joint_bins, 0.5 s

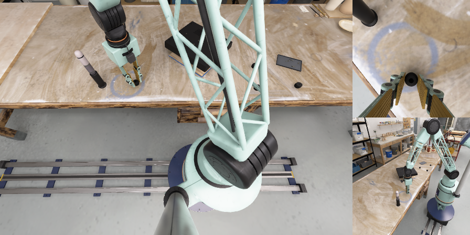R joints -16 31 128 0 21 -4, 594 166 46, 1 0 -100, 34 -94 0, 33. Torso joints 6. Base. Head -26 65. Camera 34 184 652, 38 -19 -91, -44 -90 0

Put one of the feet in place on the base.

159 120 112 126 153 48 43 128 128 128 128 128 128
